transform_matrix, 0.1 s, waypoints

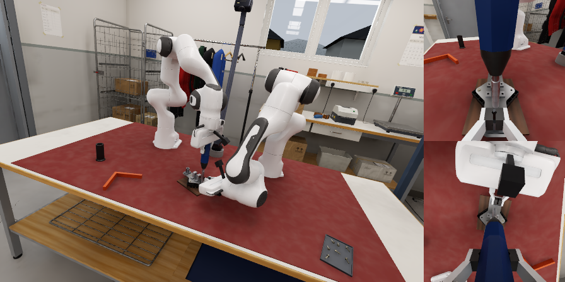R 431 55 211, 0 1 -100, 97 -26 0, 34. L 451 93 74, -42 -88 -20, -90 43 0, 3. Camera 1262 304 576, -90 -25 -35, -31 94 13
right matrix: 0.259 0.966 0.000 0.431 0.966 -0.259 0.011 0.055 0.010 -0.003 -1.000 0.211; gripper: 0.034
left matrix: -0.089 -0.901 -0.424 0.451 -0.182 0.433 -0.883 0.093 0.979 -0.002 -0.203 0.074; gripper: 0.003

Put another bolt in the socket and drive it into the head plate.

right matrix: 0.259 0.966 -0.001 0.443 0.966 -0.259 0.009 0.061 0.008 -0.004 -1.000 0.276; gripper: 0.024
left matrix: -0.088 -0.902 -0.423 0.450 -0.182 0.432 -0.883 0.094 0.979 -0.001 -0.202 0.075; gripper: 0.007
